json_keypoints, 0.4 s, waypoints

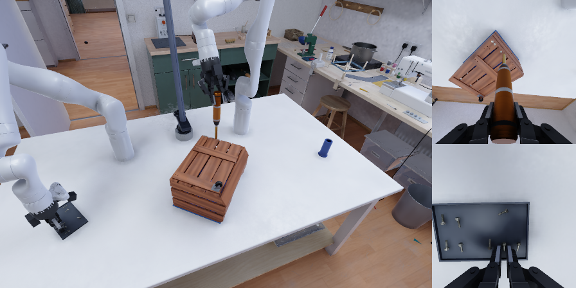R 409 -577 28, 0 0 -100, 87 50 0, 8. L 272 87 372, 48 6 -87, -13 99 -1, 31. Camera 1016 -216 807, -71 29 -64, 36 93 3
{"right": {"points": [408.8, -577.2, 148.2, 396.7, -584.1, 28.1, 421.1, -570.2, 28.2]}, "left": {"points": [214.0, 79.5, 476.8, 268.5, 111.6, 371.7, 275.3, 61.5, 372.1]}}

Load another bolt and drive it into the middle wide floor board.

{"right": {"points": [408.7, -577.2, 147.2, 396.3, -584.3, 27.1, 421.5, -570.0, 27.2]}, "left": {"points": [215.3, 78.9, 474.4, 270.2, 97.4, 368.8, 273.1, 76.6, 368.7]}}
